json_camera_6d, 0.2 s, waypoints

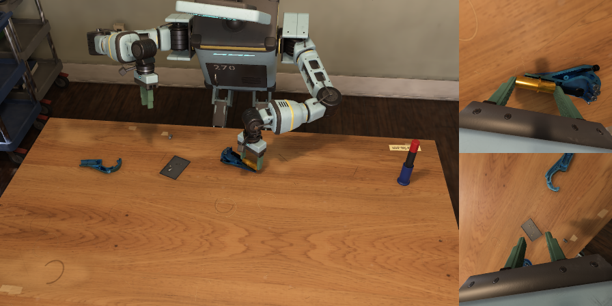R -314 -189 1842, -1 91 41, -57 -34 75, 40. L 87 33 1925, 0 73 68, -72 -47 51, 77. Base. Camera 2157, -3 -72 -69
{"right": {"position": [-0.314, -0.189, 1.842], "rotation": [-0.822, 0.224, -0.524, -0.570, -0.344, 0.747], "gripper": 0.040}, "left": {"position": [0.087, 0.033, 1.925], "rotation": [-0.695, 0.490, -0.526, -0.719, -0.470, 0.512], "gripper": 0.077}, "base": [0.000, 0.000, 0.000]}

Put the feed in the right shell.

{"right": {"position": [-0.314, -0.189, 1.842], "rotation": [-0.822, 0.224, -0.524, -0.569, -0.344, 0.747], "gripper": 0.040}, "left": {"position": [0.086, 0.033, 1.925], "rotation": [-0.694, 0.490, -0.527, -0.720, -0.469, 0.512], "gripper": 0.067}, "base": [0.000, 0.000, 0.000]}
